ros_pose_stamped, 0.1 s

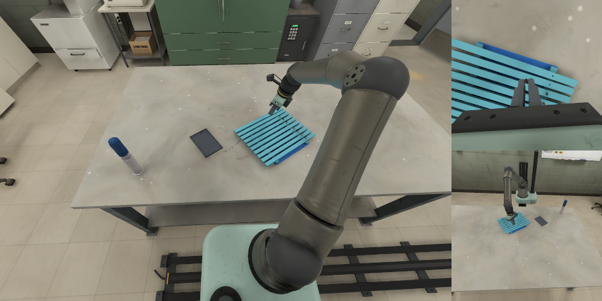R 648 -87 77, 14 20 -97, 82 -57 0, 6. Base. Camera 5 149 669, 57 -1 -82, -2 -100 0
pose: {position: {x: 0.6484, y: -0.0874, z: 0.0768}, orientation: {x: -0.880, y: -0.459, z: -0.110, w: 0.057}}
gripper: {position: 0.0060}
base: {forward: 0.0000, left: 0.0000, turn_left: 0.000}

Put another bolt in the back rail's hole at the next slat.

pose: {position: {x: 0.6657, y: -0.1168, z: 0.0764}, orientation: {x: -0.888, y: -0.420, z: -0.171, w: 0.080}}
gripper: {position: 0.0000}
